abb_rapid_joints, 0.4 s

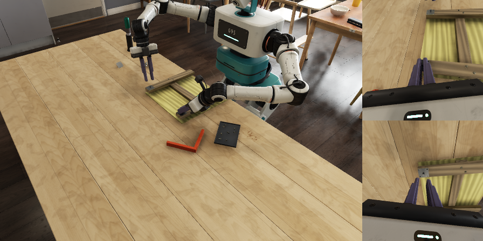R joints 107 39 -104 82 -66 74 -37, 551 -164 101, 7 30 -95, -97 24 1, 22. L joints 76 50 -78 91 -69 56 -44, 546 107 60, 18 -69 -70, -97 -25 1, 6. Torso joints 221. Base. Camera 1138 889 839, -46 -61 -65, -80 60 -1
T_ROB_R: MoveAbsJ [106.6,39.4,-104.5,81.9,-66.0,73.6,-37.1], vmax, fine, tool0;
T_ROB_R: g_MoveTo 21.7;
T_ROB_L: MoveAbsJ [75.5,49.7,-77.6,91.3,-69.1,55.7,-44.0], vmax, fine, tool0;
T_ROB_L: g_MoveTo 5.9;
Set_torso [220.9];
Set_base [0.0,0.0,0.0];

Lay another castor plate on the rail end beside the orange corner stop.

T_ROB_R: MoveAbsJ [106.6,41.4,-104.6,81.7,-66.8,75.3,-40.6], vmax, fine, tool0;
T_ROB_R: g_MoveTo 57.7;
T_ROB_L: MoveAbsJ [75.4,49.5,-77.5,90.9,-68.8,56.0,-44.7], vmax, fine, tool0;
T_ROB_L: g_MoveTo 21.9;
Set_base [0.1,0.0,0.0];
